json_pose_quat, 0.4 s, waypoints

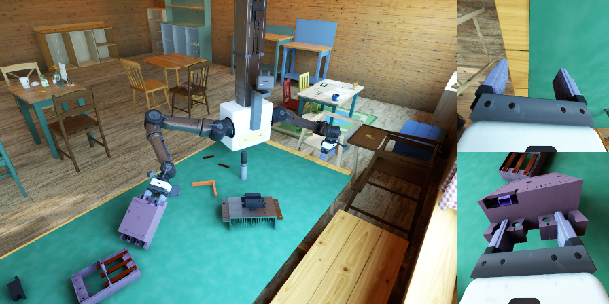R 286 -735 128, 51 -71 -48, -81 -58 0, 71. L 398 369 90, 0 0 -100, 18 -98 0, 82. Base. Camera 1324 -945 1024, -72 45 -53, 52 85 0
{"right": {"position": [0.286, -0.735, 0.128], "rotation": [0.233, 0.764, -0.393, 0.455], "gripper": 0.071}, "left": {"position": [0.398, 0.369, 0.090], "rotation": [0.000, -0.996, -0.088, -0.002], "gripper": 0.082}, "base": [0.000, 0.000, 0.000]}

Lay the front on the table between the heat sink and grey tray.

{"right": {"position": [0.279, -0.719, 0.061], "rotation": [0.294, 0.679, -0.348, 0.576], "gripper": 0.061}, "left": {"position": [0.399, 0.368, 0.090]}}
